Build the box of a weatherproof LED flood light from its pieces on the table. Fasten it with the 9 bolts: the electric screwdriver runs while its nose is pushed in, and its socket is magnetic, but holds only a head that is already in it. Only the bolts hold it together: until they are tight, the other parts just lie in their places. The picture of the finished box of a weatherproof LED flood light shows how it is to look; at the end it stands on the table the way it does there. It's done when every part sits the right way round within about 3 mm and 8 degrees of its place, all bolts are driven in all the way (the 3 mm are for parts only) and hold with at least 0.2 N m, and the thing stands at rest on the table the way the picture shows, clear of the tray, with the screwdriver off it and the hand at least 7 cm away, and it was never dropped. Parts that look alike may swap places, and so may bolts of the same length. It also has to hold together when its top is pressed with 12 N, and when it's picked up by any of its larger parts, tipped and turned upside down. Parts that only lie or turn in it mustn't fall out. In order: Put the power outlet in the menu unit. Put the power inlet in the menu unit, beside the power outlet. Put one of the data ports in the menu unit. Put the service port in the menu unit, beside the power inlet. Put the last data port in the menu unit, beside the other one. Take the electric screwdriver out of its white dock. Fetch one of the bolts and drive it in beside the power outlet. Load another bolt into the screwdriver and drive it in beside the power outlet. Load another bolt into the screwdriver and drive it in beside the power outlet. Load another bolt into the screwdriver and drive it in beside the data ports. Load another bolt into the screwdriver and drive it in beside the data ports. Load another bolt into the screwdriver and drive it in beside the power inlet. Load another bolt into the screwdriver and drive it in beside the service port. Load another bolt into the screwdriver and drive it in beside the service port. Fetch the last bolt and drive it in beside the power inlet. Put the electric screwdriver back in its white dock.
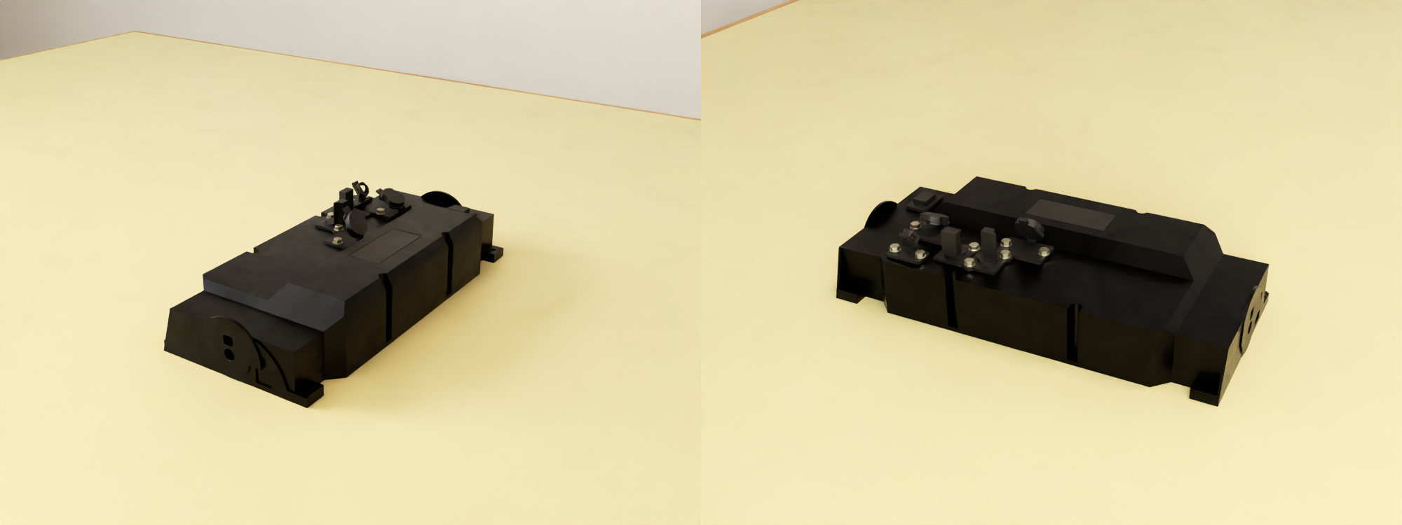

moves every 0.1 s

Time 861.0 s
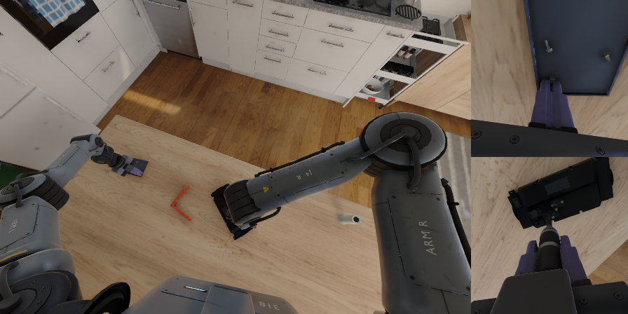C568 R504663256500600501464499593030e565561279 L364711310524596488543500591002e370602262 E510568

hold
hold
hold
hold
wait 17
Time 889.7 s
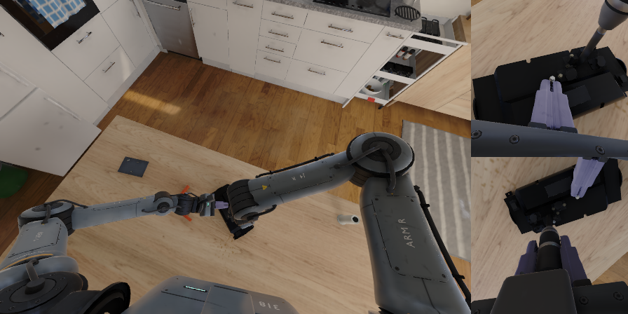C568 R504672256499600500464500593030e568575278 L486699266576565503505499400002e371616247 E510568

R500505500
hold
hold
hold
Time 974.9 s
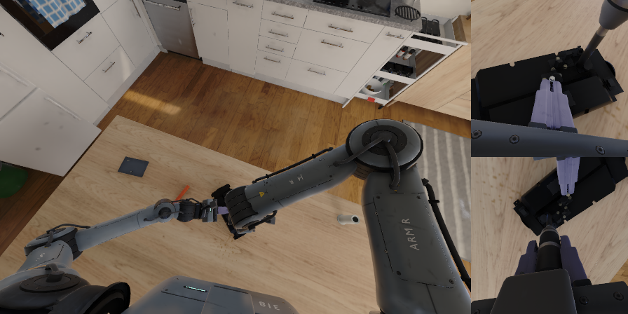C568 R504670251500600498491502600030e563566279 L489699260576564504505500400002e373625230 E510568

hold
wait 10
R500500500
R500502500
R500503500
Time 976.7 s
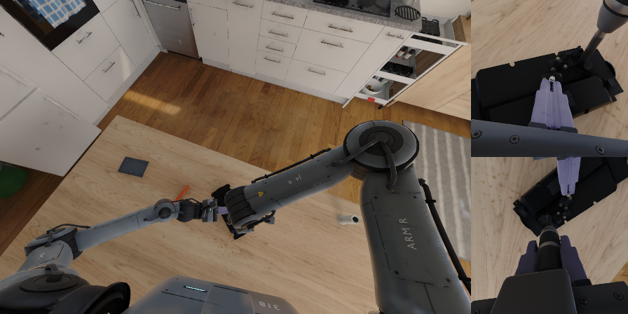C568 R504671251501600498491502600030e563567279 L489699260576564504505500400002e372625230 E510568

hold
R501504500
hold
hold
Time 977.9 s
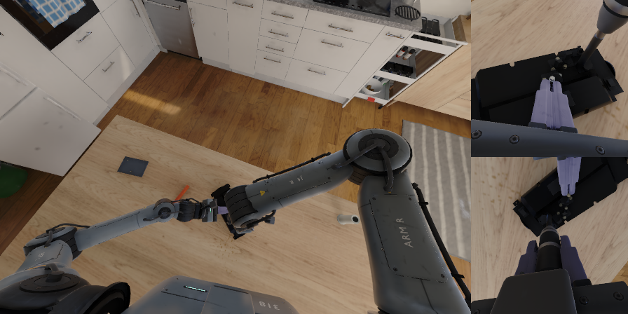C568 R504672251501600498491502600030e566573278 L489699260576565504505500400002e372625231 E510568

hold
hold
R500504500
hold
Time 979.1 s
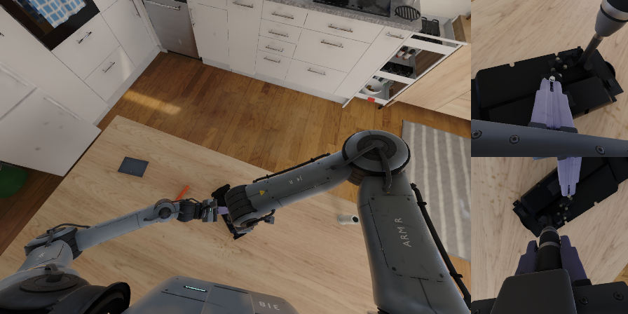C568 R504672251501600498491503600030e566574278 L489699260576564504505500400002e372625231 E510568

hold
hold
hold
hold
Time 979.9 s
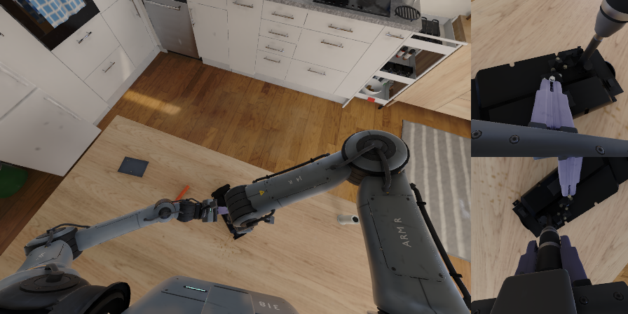C568 R504673251501600498490502599030e566574278 L489699260576564504505500400002e372625231 E510568

hold
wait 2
R500505500
hold
hold
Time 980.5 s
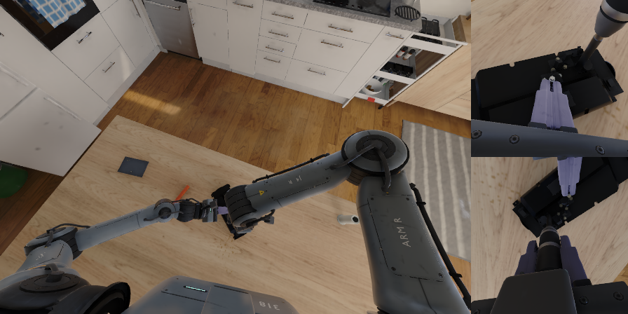C568 R504673251501600498491502600030e565574278 L489699260576564504505500400002e372625231 E510568

hold
hold
R501504500
R501502500
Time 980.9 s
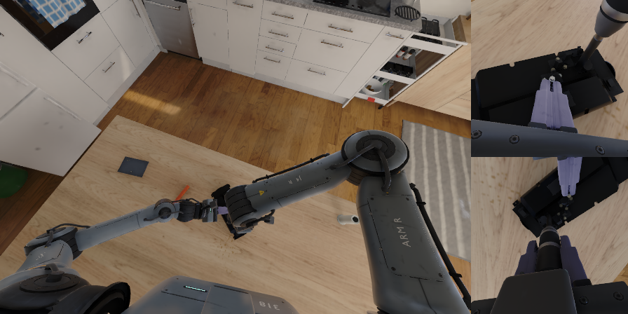C568 R504673251501600498491502600030e566574278 L489699260576564504505500400002e372625231 E510568

R500499500
R500495500e497491501
R500489501e495479502
R500482502
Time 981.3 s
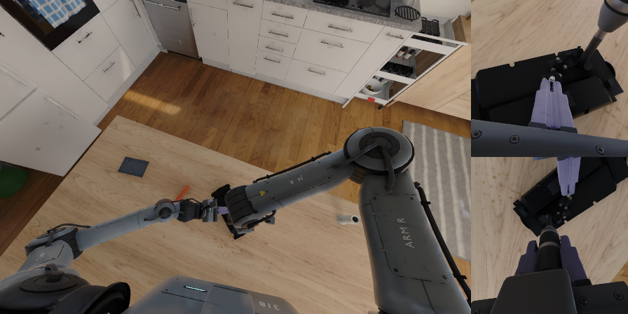C568 R504670251500600498491502600030e565570279 L489700260576564504505500400002e373625231 E510568

R500481501
R500485500
R500491500
hold
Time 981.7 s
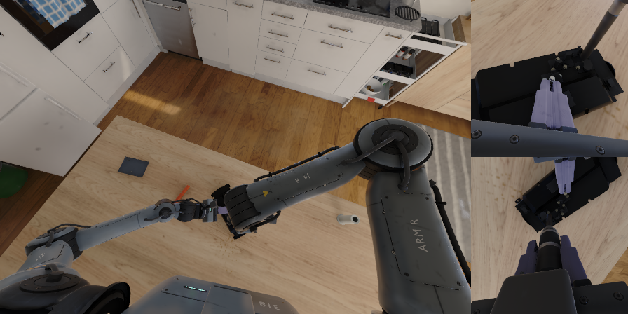C568 R504664251500600498491502600030e565566279 L489700260576564504505500400002e373625231 E510568

hold
hold
hold
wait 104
R502496500500504500500 L500502499
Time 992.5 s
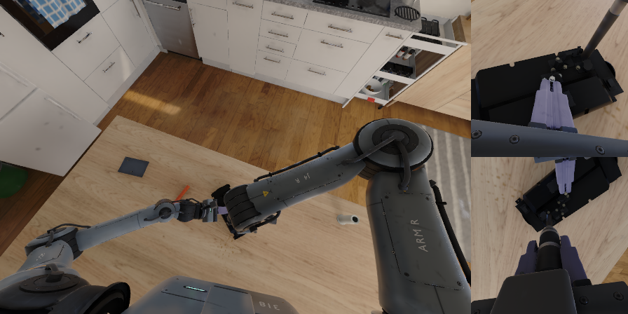C568 R504664251500600498491502600030e565566279 L489700260576564504505500400002e373625231 E510568

R505492501501508500500e504491499 L500500499
R509485502501515500500e506476498 L501493499
R512479503501522500500e510470496 L503485498499501499500
R513477503501524500500 L509479497499504497500
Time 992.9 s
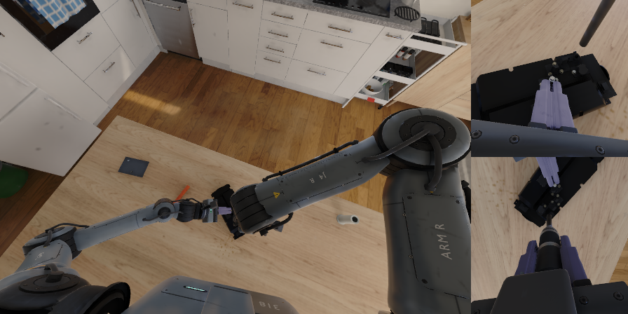C568 R508657252500600500518500598030e568558278 L490696260577564503504499400002e372624231 E510568

R512478502501523500500 L515478493499508494500
R509483502501518500500 L524486490499511491500
R506489502500512500500 L530497489499513489500
R503494500500506500500 L531505489499512489500
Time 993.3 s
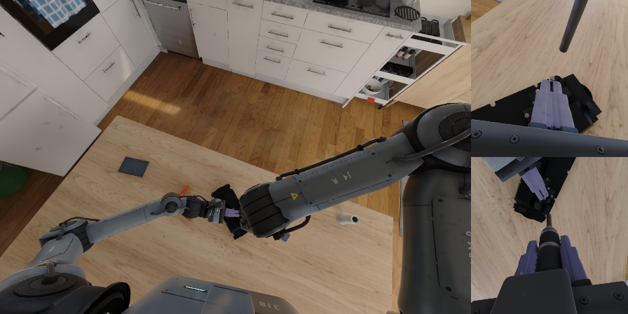C568 R512651252500600501540499592030e574553276 L500691256583554490489498401002e377628235 E510568

L528510490499510491500
R500499500 L520509493500506495500
L513505497500502498500
L506503499
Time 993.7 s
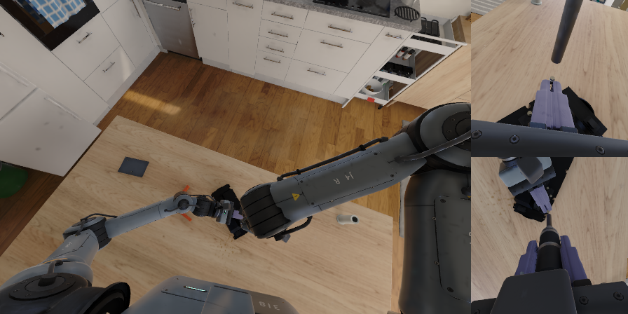C568 R512651253500600501541499591030e575552276 L509695253587547482480499402002e385634238 E510568

L501501500500500500500
R500500500 L500500500
hold
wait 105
L500495500
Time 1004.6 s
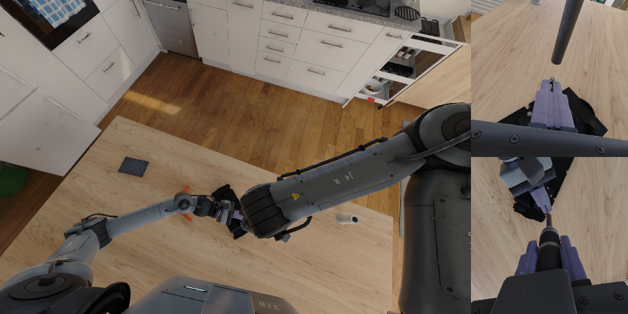C568 R512651253500600501541499591030e575552276 L509695253587547482480499402002e386634238 E510568

L501484501499501500500e494495509
Re498497499 L501478501499501501500e492492515
L500483501
L500492500499500500500
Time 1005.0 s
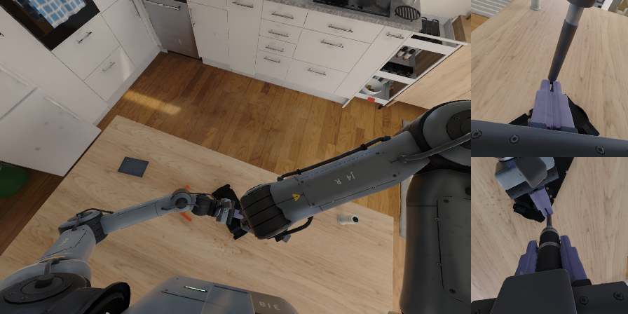C568 R512650253500600501541499591030e575551275 L510687254586548481479498402002e383631242 E510568

L500498499
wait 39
L500500500500500500514
L500500500500500500510
hold
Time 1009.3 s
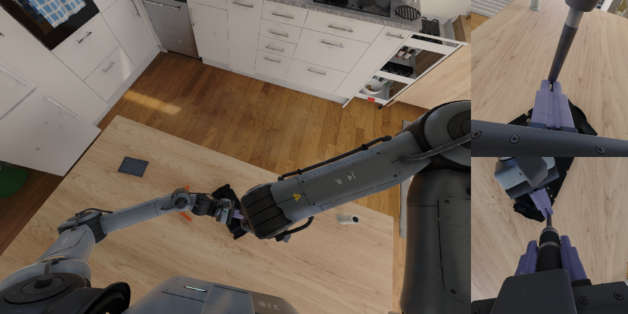C568 R512650252500600501541499591030e575551275 L510687253586547480479497402002e383631242 E510568

hold
hold
hold
hold
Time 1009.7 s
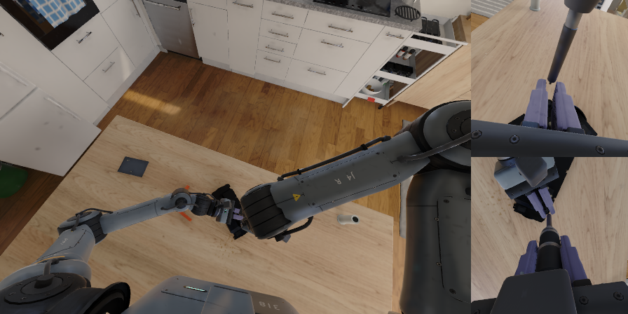C568 R512650253500600501541499591030e575551275 L510687253586547480479497402012e383631242 E510568

L498500500
L495500501
L489499503499500500500
L483499504498499501500
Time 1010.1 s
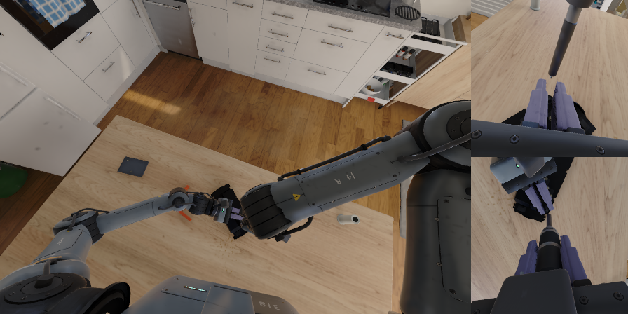C568 R512650253500600501541499591030e575551276 L506686254586547480479496402012e381629242 E510568

R499501501 L473501508494495503500
R499503501 L464503512488491506500
R499507501 L459504516482487508500
R499512501499500500500 L458504518479483510500
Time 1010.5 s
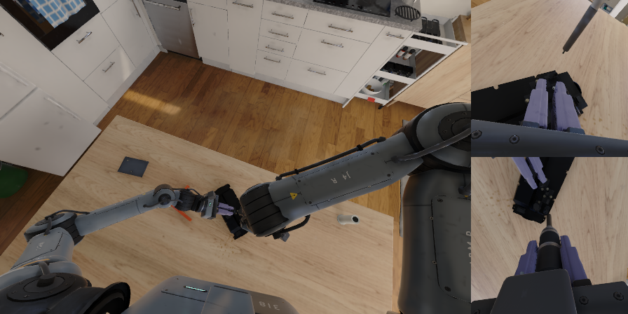C568 R512653253500600501541499591030e574552276 L490688260584552483497474403012e373622240 E510568

R499517502 L458505517478482511500
R499520503499500500500 L460505516478482510500
R499518503 L461504516477481509500
R499515501499500499500 L459504516477479510500
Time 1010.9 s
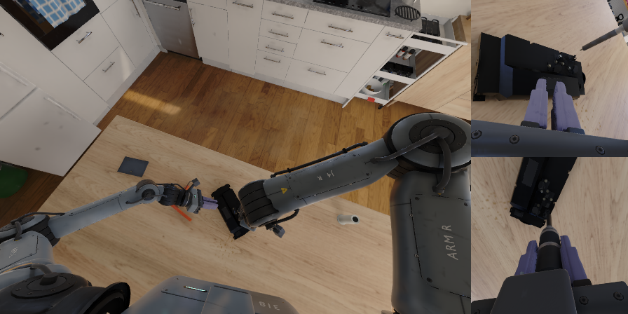C568 R511661254500600499541501591030e574559277 L472689267579560488529445421012e364612238 E510568

R499511501 L457504517478478510500
R499507501 L456504518478477510500
R500503501 L457504519478476509500
L457504518479476508500
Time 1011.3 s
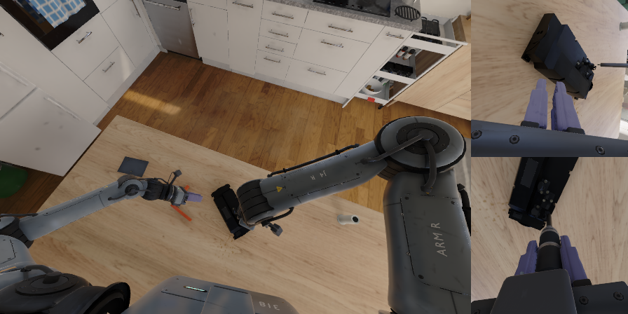C568 R511664254501600499541501591030e572562277 L453691275573568494560431459012e358602236 E510568

R500499500 L459504517480477508500
L461505516481477507500
L459505516482476507500
L456505516482474507500
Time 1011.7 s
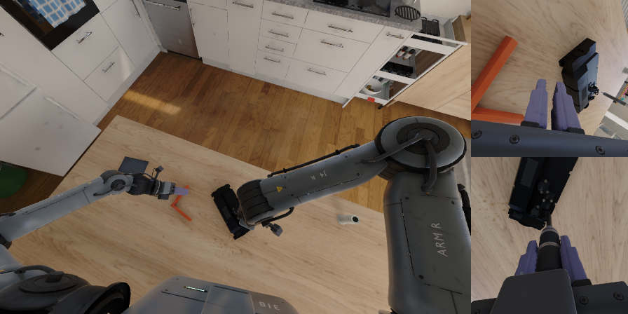C568 R511664254501600499541501591030e572562277 L435693282567574499574433504012e354594236 E510568

L455505518482473507500
L456506519482473506500
L458505517483473505500
L459504516485474505500
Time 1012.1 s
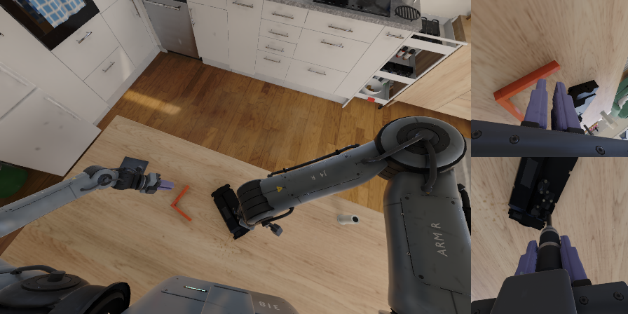C568 R511664254501600499541501591030e572562277 L416695289559580504568447551012e352589235 E510568

L458503516485473505500
L457504517485472505500
L456504518486471504500
L457505518487470504500
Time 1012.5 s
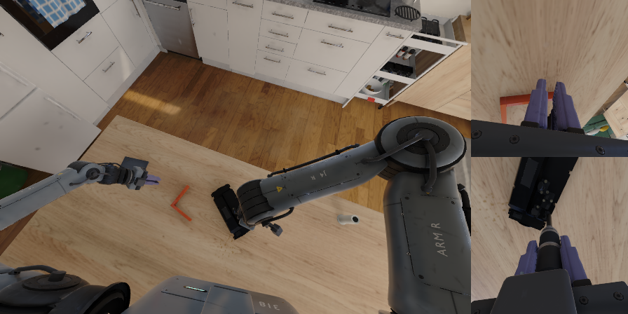C568 R511664254501600499541501591030e572562277 L397696297551586510541466585012e351586235 E510568

L457505518487470504500
L457505517487469503500
L458505517489470502500
L459504517490471502500
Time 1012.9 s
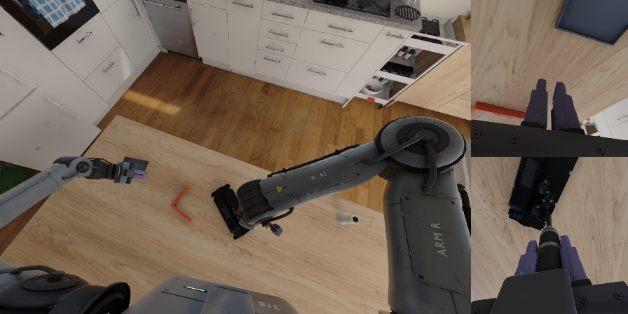C568 R511664254501600499541501591030e572562277 L380698304542589515504482598012e352588236 E510568

L458505517491470502500
L457505518491470502500
L459507517492471501500
L463509516493473501500
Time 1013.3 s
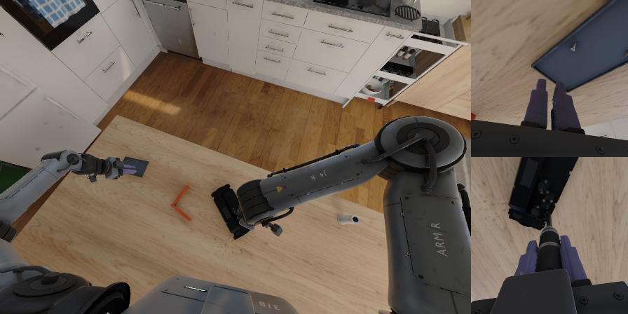C568 R511664254501600499541501591030e572562277 L360701312532593520455496589012e355594239 E510568

L472511511495479501500
L482510508497486501500
L491510504498493501500
L497507503
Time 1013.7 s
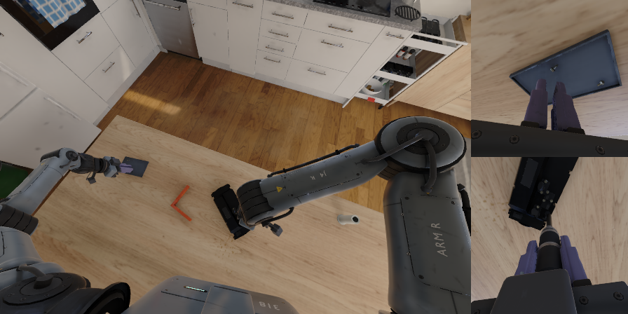C568 R511664254501600499541501591030e572562277 L353705315527594521440500580012e359600243 E510568

L499504501
hold
hold
L500500500500499500500
